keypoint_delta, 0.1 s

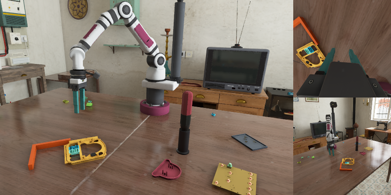R -293 320 824, -1 100 -10, 13 10 99, 46. Camera 416, 1 30 95, 100 -2 0

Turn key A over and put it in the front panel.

R492498545513500498484500499
